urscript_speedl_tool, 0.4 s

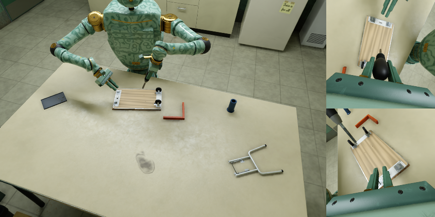R -298 989 1019, 66 72 -22, -46 16 -88, 12. L -81 873 1012, -35 93 11, 4 -11 99, 34. Base. Camera 1854, 0 76 65, 100 -1 0

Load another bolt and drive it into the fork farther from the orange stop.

speedl(in_tool([-0.090, 0.070, -0.075, -0.11, -0.26, 0.61]), a=5) # right
rq_move(227) # right
speedl(in_tool([-0.055, 0.067, -0.019, 0.10, -0.55, 0.41]), a=5) # left
rq_move(199) # left
set_base([0.000, 0.000, 0.000])
